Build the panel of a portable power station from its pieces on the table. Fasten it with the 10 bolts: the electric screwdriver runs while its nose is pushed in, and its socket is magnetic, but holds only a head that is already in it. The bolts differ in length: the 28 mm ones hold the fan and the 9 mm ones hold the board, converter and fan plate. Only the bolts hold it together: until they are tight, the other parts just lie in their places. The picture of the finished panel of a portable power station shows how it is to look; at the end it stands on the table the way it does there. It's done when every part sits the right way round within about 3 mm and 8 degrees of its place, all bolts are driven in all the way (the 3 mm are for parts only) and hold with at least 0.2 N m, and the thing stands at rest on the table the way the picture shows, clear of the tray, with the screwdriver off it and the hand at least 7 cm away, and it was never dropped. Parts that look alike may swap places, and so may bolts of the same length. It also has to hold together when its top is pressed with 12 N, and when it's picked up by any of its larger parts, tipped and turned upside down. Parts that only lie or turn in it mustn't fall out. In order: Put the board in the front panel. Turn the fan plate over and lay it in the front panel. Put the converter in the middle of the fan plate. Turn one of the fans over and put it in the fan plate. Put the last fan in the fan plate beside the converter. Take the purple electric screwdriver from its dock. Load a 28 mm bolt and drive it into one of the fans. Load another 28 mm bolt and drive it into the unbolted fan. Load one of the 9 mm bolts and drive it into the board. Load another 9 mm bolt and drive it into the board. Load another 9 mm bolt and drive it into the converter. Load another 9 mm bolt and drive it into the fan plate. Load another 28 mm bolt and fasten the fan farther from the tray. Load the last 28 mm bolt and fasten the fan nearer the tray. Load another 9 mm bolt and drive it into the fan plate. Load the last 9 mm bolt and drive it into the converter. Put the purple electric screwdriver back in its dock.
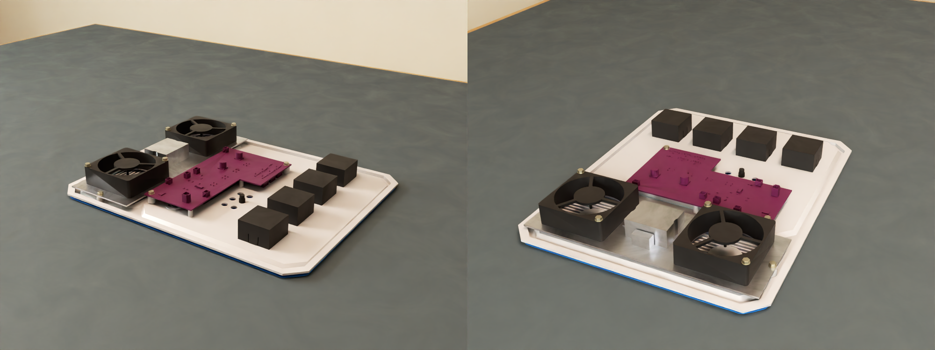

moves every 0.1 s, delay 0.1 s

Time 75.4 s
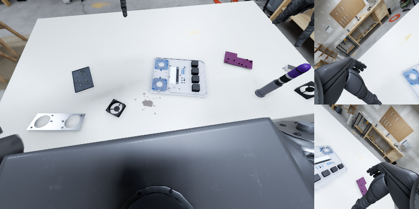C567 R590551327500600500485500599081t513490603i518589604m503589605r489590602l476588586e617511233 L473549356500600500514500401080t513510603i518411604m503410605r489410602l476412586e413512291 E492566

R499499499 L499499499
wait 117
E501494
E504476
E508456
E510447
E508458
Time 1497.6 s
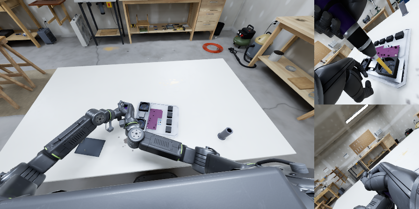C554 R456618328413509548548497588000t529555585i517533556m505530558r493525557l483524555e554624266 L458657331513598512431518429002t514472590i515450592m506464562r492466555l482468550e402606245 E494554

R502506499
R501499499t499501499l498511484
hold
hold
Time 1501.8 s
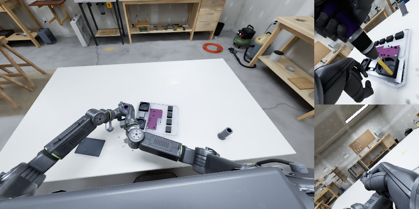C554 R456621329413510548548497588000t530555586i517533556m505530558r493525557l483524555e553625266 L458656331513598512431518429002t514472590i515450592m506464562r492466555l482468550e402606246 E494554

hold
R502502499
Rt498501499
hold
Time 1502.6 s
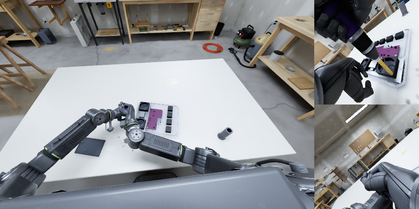C554 R456621329413510548548497588000t529555585i517533556m505530558r492524557l483524555e553625265 L458656331513598512431518429002t514472590i515450592m506464562r492466555l482468550e402606246 E494554

Rr499510487
hold
R502502499
Rt500502499
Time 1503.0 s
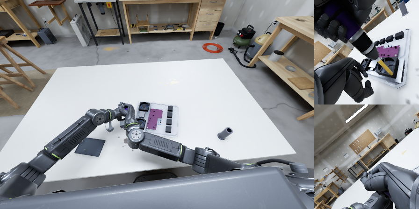C554 R456621329413510548548497588000t529555585i517533556m505530558r493524557l483524555e553625265 L458656331513598512431518429002t514472590i515450592m506464562r492466555l482468550e402606246 E494554

hold
hold
R501503499
hold
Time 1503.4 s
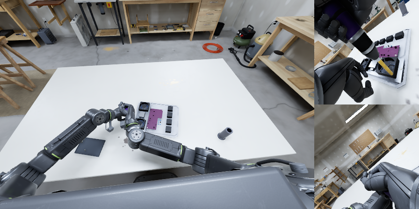C554 R456621329413510548548497588000t530555585i517533556m505530558r493524557l483524555e554625265 L458656331513598512431518429002t514472590i515450592m506464562r492466555l482468550e402606246 E494554

R501502499i499506492
hold
hold
R502502499l498510484
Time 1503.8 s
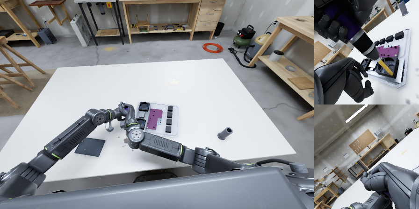C554 R456621329413510548548497588000t530555585i517533556m505530558r493525557l483524555e553625265 L458657331513598512431518429002t514472590i515450592m506464562r492466555l482468550e402606246 E494554

R502503499
hold
hold
Rt499501499
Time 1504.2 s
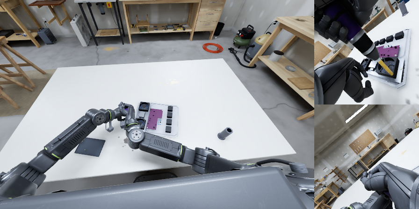C554 R456621329413510548548497588000t530555585i517533556m505530558r493525557l482524555e554625265 L458656331513598512431518429002t514472590i515450592m506464562r492466555l482468550e402606246 E494554

hold
hold
hold
hold
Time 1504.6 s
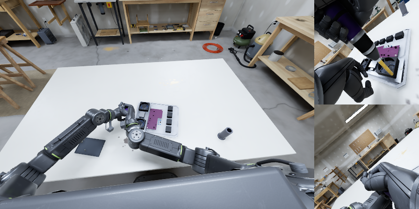C554 R456621329413510548548497588000t529555585i517533556m505530558r493525557l482524555e554625265 L458656331513598512431518429002t514472590i515450592m506464562r492466555l482468550e402606246 E494554

hold
hold
R501503499t499501500l499511483
hold
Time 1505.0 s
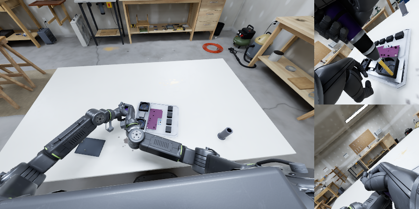C554 R456621329413510548548497588000t529555585i517533556m505530558r493525557l482524555e554625265 L458656331513598512431518429002t514472590i515450592m506464562r492466555l482468550e402606246 E494554

hold
R502502499m500508486
hold
hold
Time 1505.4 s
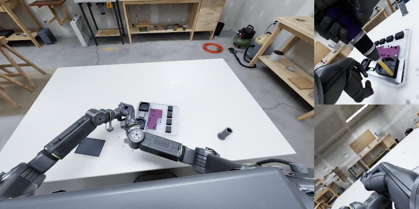C554 R456622329412510547547497588000t529555586i517532556m505530558r493524557l483524555e554625265 L458656331513598512431518429002t514472590i515450592m506464562r492466555l482468550e402606246 E494554

hold
Rt499502499
R501503499
hold
Rr499511487
R502502499
Rl498511484
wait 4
R501503499
hold
Rl499511484
hold
R502502499
Rr499510487
hold
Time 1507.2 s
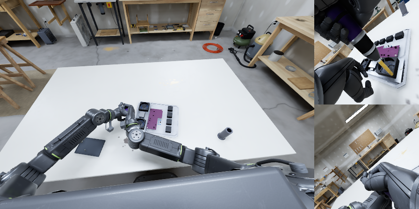C554 R456622329413510548548497588000t529555586i517533556m505530558r493525557l483524555e553625265 L458657331513598512431518429002t514472590i515450592m506464562r492466555l482468550e402606246 E494554

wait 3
Rl498510484
Rm499508486
Re454513411
hold
R504505499
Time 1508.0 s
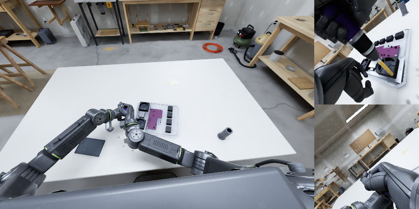C554 R455621329412510546546498589000t529555586i516533556m504530559r493525557l482524555e552626262 L458657331513598512431517429002t514472590i515450592m506464562r492466555l482468550e401606245 E494554

hold
hold
hold
Ri500506492m500508486
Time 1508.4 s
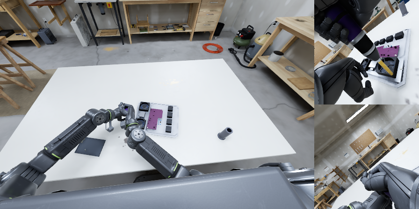C554 R452617332413510548548497588000t529555586i517533556m504530558r493525557l482524555e538623246 L454651335513598512431518430002t514472590i515450592m506464562r492466555l482468550e397601250 E494554

hold
hold
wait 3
Rl499510483
Rr498510486
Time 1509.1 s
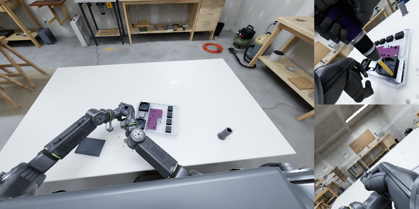C554 R456622329413510548548497588000t529555586i517533556m504530558r492525557l483524555e542628243 L458657331513598512431518429002t514472590i515450592m506464562r492466555l482468550e402606246 E494554

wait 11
Rm500507485
Rr499510487
hold
hold
hold
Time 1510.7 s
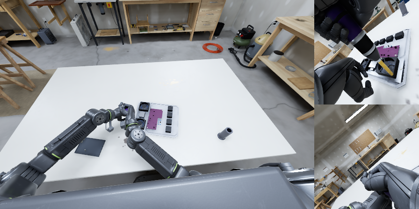C554 R456622329413510548548497588000t529555586i517533556m505530558r493525557l483524555e542628243 L458657331513598512431518429002t514472590i515450592m506464562r492466555l482468550e402606246 E494554

hold
hold
hold
Ri501505492
hold
hold
Rt500502499
hold
hold
hold
hold
Ri500505492
hold
hold
hold
hold
Rt499501499
hold
hold
hold
hold
Rt498502499
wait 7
Rt499501499
hold
hold
hold
Ri499505492
hold
hold
hold
Rr498510486
Rt500501500
hold
hold
hold
hold
Rt499502499
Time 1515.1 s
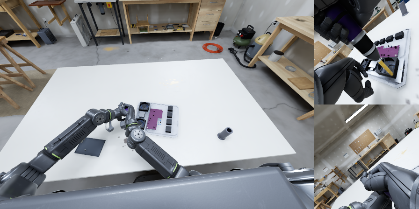C554 R456622329413510548548497588000t530555586i517533556m504530558r492524557l483524555e542628243 L458657331513598512431518429002t514472590i515450592m506464562r492466555l482468550e402606246 E494554

hold
hold
Rr499510487
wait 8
Rl498510483
R502498499e502500503 L497496497500501500500
R502491499i500505491e506501509 L491490493499502501500
R506483494500501501500e513501513 L479489485498504501500
R511478486500503501500e520502512 L466495476497507502500
R517477476500505501500e525503508 L456502468497509502500
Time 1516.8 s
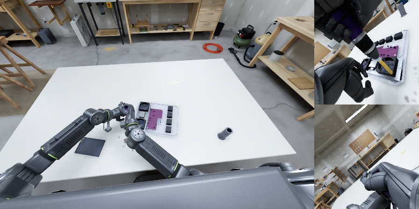C554 R456620329413509548548498588000t530555586i517533556m504530558r493525557l482524555e544628245 L456655330512599511430517430002t514472590i515450592m506464562r492466555l482468550e399604245 E494554

R522484468500506501500l499511483 L449506463496511503500
R522492468500507501500e520504487 L446509461496511503500
R519497472500506501500 L444509461496511503500
R514499480 L444511461495511503500
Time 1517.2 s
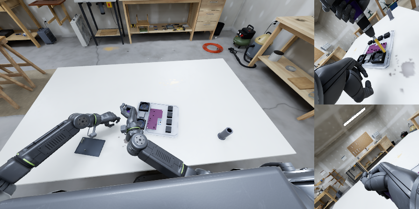C554 R462615321416509553553498585000t530555586i517533556m505530558r493525557l483524555e551629245 L441656319511599507423512437002t514472590i515450592m506464562r492466555l482468550e391596237 E494554

L444510462495512503500
R505499494500501500500 L445510462495512503500
L445510462496512503500
L445510462496511503500
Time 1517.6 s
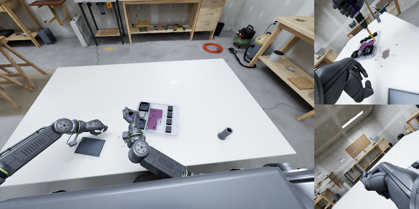C554 R466615317417508556556498583000t530555586i517533556m505530558r492525557l483524555e554630241 L424659307508600501416507447002t514472590i515450592m506464562r492466555l482468550e385588230 E494554

L445511462496511504500
L451514466496510503500
R501499499r499510487 L461519473496508503500
L473523481497506502500
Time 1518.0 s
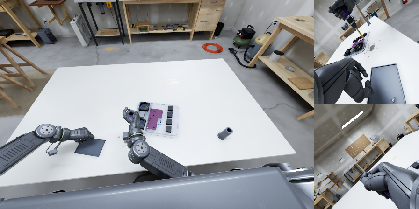C554 R462609320418508557557498582000t530555586i517533556m505530558r492525557l483524555e549625243 L403658300505600497409503458002t514472590i515450592m506464562r492466555l482468550e378578230 E494554

L485523488
R501499499i500505492 L494519493
hold
L500505498
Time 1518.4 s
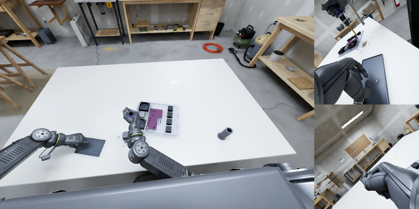C554 R462609320418508557557498582000t530555586i517533556m505530558r493525557l483524555e549624243 L396665295503600494407501462002t514472590i515450592m506464562r492466555l482468550e379581230 E494554

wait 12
Rl498510483
hold
hold
hold
hold
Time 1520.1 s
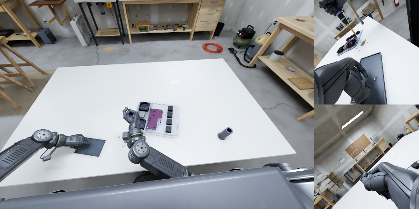C554 R462609320418508557557498582000t529555586i517533556m505530558r493525557l483524554e549624243 L395666295503600494407500462002t514472590i515450592m506464562r492466555l482468550e380582230 E494554

hold
hold
Rl499511484
Rt498502499
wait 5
Rt499502498l499511484
Ri500506492
hold
hold
hold
hold
Rt500501500
hold
L502500499
L503503494
L506507489500499500500
L506508487
L505508489
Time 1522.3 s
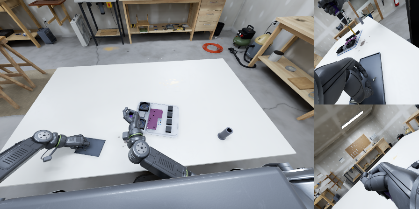C554 R462609320418508557557498582000t529555585i517533556m505530558r493525557l483524555e549624243 L396667294503600494407500462002t514472590i515450592m506464562r492466555l482468550e380582230 E494554

L504507492
L503506495
L502505497
L501505498
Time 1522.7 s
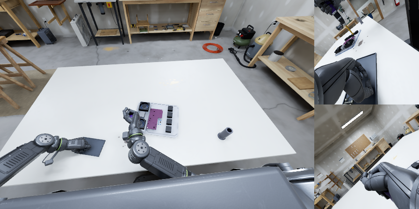C554 R462609320418508557557498582000t529555585i517533556m505530558r493525557l483524555e549625243 L397670291503600494408500462002t514472590i515450592m506464562r492466555l482468550e380582228 E494554

hold
L501502499
Li499499500
hold
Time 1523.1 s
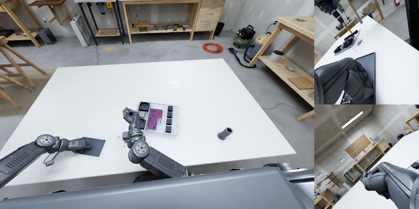C554 R466615317418508556556498583000t529555585i517533556m505530558r493525557l483524555e554630241 L402676287503600494408500460002t514472590i516450591m506464562r492466555l482468550e386588224 E494554

hold
hold
Lt501501501
hold
Rl499511485 Li499499501
Li499499502
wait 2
L501500499t500499500i500501500
Lt500496499i500503499m500500498r500500498l501499498
Lm500500497
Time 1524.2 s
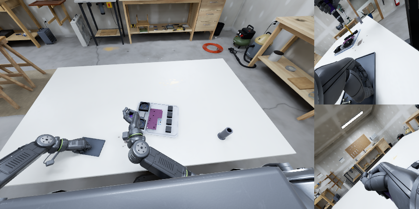C554 R466615317418508556556498583000t529555585i517533556m505530558r493525557l483524555e554630241 L402676287503600494408500461002t515472590i515450591m506464562r492466555l482467550e386589225 E494554

Lr500500497
Lt500498499i500502499m500500497l500500498
Ri500505492 Lm500500497r500500498l500500498
Lt500498500i500502500r500500498l500500498
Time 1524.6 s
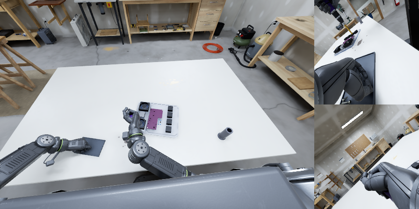C554 R462609320418508557557498582000t529555585i517533556m505530558r493525557l483524555e549624243 L397671291503600494408500462000t515468589i516453590m506464558r492466553l482467547e380583228 E494554

Lm500500498r500500498l500500498
Lm500499498r500500498
Lt500498500i500502500r500499498l500499499
Ll500499499
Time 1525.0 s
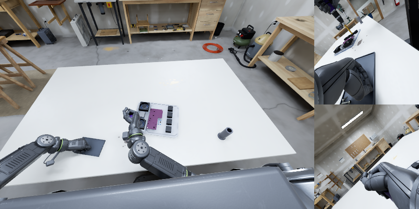C554 R462609320418508557557498582000t529555585i517533556m505530558r493525557l483524555e549625243 L397671291503600494408500462000t515467589i516455590m506463555r492466550l482467545e380583228 E494554

hold
Lt500498499i500502499r499499499
hold
hold
hold
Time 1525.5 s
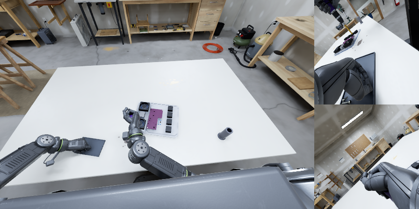C554 R466615317418508556556498583000t529555585i517533556m505530558r493525557l482524555e554630241 L402676287503600494408500461000t515466589i516455591m506463555r491465549l482466545e386589224 E494554

hold
Rl498510484
hold
Rt499502499
hold
hold
hold
Rl499511484
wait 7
Rt499501499
hold
hold
hold
Rm501508486
Rl498510483
hold
hold
Rm500508486
hold
Rl499511483
hold
L501499499
L501498499
Rr499510486 L501496499
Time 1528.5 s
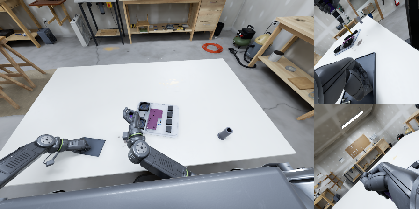C554 R466615317418508556556498583000t529555585i517533556m505530558r493525557l483524555e554630241 L402676287503600494408500461000t515466589i516455591m506463555r491465549l482466545e386589224 E494554

L501495499
L501492499
L501490499
Rm499508486 L502488499500501500500
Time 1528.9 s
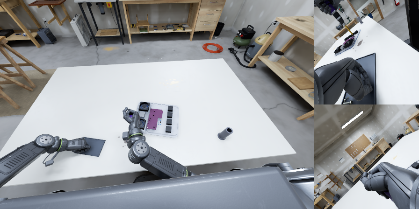C554 R462609320418508557557498582000t529555585i517533556m505530558r493525557l483524555e549624243 L397670291503600494408500462000t515466589i516455591m506463555r491465549l482466545e380582228 E494554

L504487500500503500500
L506489502500507500500
Rt499502500 L510492505500511500500
L514496506500515500500
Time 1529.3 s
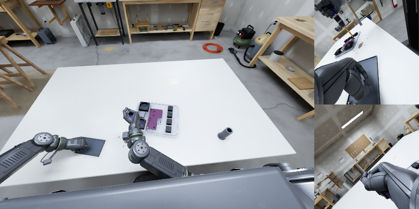C554 R462609320418508557557498582000t529555585i517533556m505530558r493525557l483524555e549625243 L398666291503600494406500465000t515466589i516455591m506463555r491465549l482466545e379580228 E494554

L517498508500519500500
L519499508500520500500
L519500509500520500500
L517503507500517500500
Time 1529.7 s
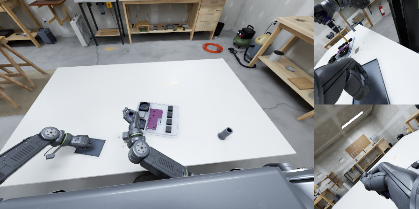C554 R462609320418508557557498582000t529555586i517533556m505530558r493525557l483524555e549624243 L403666293501600493401500484000t515466589i516455591m506463555r491465549l482466545e380583232 E494554

L513507505500514500500
Rt499502498 L509510503500509500500
L505509501
L503507500
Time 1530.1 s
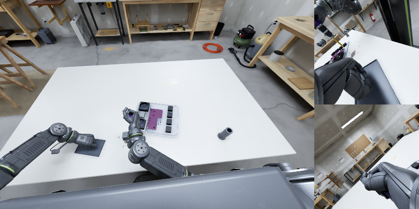C554 R466615316418508556556498583000t529555586i517533556m505530558r493525557l483524555e554630241 L411673291501600493400501497000t515466589i516455591m506463555r491465549l482466545e389593232 E494554

L502506499
L501505499
hold
hold
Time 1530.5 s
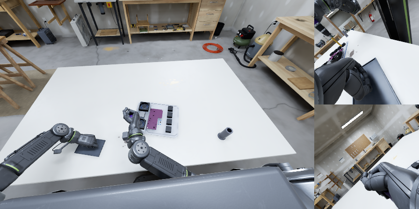C554 R466615316418508556556498583000t529555585i517533556m505530558r493525557l483524555e554630241 L412675292501600493400500498000t515466589i516455591m506463555r491465549l482466545e390595233 E494554

Rt499501499 Li500503499
hold
Rr499510487
hold
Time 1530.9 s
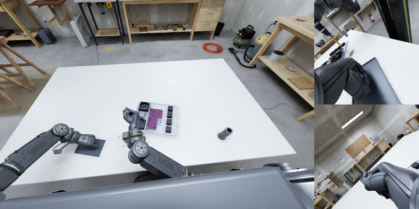C554 R466615316418508556556498583000t529555585i517533556m505530558r493525557l483524555e554630241 L411676292501600493400500498000t515466589i516455591m506463555r491465549l482466545e390595233 E494554

hold
Ri500505491
Rl498510484
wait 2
Li500502499
Lt500499500i500501500
Lt500501500i500499500
Rt499501500 Lt500502500i500498500
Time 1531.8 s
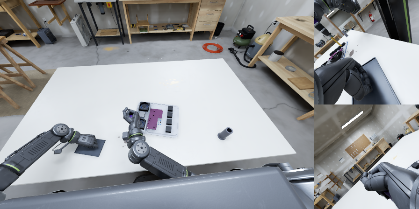C554 R466615316418508556556498583000t529555585i517533556m505530558r493525557l482524555e554630241 L411676292501600493400500498000t515466590i516455591m506463555r491465549l482466545e390595233 E494554

Rl499511483
Li500498500m500500503r500500502l500500501
Lt500503501i499496501m500500505r500502503l500501503
Lt500504501r501502503
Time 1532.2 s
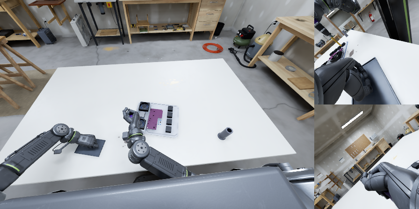C554 R466615316418508556556498583000t529555586i517533556m505530558r493525557l483524555e554630241 L411676292501600493400500498000t515468590i516453591m506463556r491465550l482466545e390595233 E494554

Lm499500504r501502503l500500502
Lr500500502l500500501
Li500499500r500499503l500501503
Rt500502499 Lm500500502
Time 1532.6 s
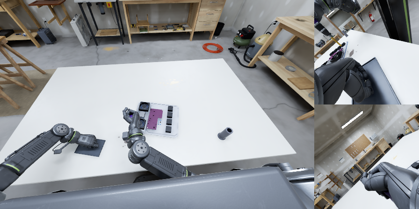C554 R466615316418508556556498583000t529555586i517533556m505530558r493525557l483524555e554630241 L411676292501600493400500498002t515472591i515450592m505463561r492467553l482466548e390595233 E494554

Rm499508485 Lr500500502
Lr500500501
hold
hold
Rr498510487
hold
hold
hold
hold
Ri500506492
Rt499502498r499510487
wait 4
Rt499501500
hold
hold
hold
Rr500510487 L501493499500498500500
L501486498500495500500
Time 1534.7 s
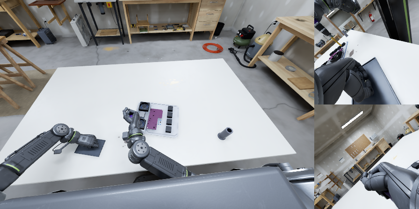C554 R466615316418508556556498583000t529555585i517533556m505530558r492525557l482524555e554630241 L411676292501600493400500498003t515472591i515449592m505463562r492466555l482467550e390595233 E494554

L501483498500489500500
L501485497501484501500
L500489497501479501500
L500492497501477501500
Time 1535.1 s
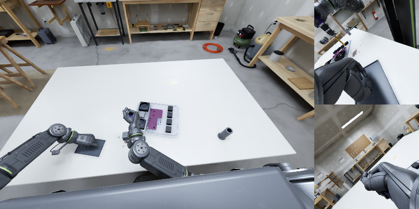C554 R466615316418508556556498583000t529555585i517533556m505530558r493525557l483524555e554630241 L411672291501600493401500489003t515472591i515449592m505463562r492466555l482467550e388592230 E494554

Rr499510487 L500494497501476501500
L500494497501475500500
L500495497501475500500
L500494497501475501500
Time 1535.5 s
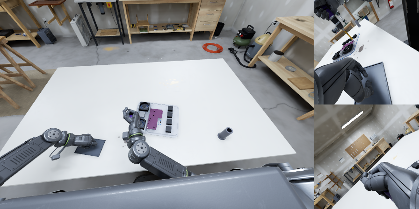C554 R462609320418508557557498582000t529555585i517533556m505530558r493525557l483524555e549625243 L407665294501600494406499466003t515472591i515449592m505463562r492466555l482467550e380582229 E494554

L500494497501475501500e491478490
L501494497501475501500
Rr498510487 L500495497501475501500
L500495497501475501500
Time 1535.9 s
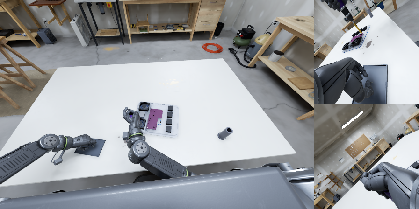C554 R462609320418508557557498582000t529555585i517533556m505530558r493525557l483524555e549625243 L406663294501600495419498442003t515472591i515449592m505463562r492466555l482467550e377575225 E494554

L500495497501475501500
L501494497501475501500
L501494497501475501500
L502494497501475500500
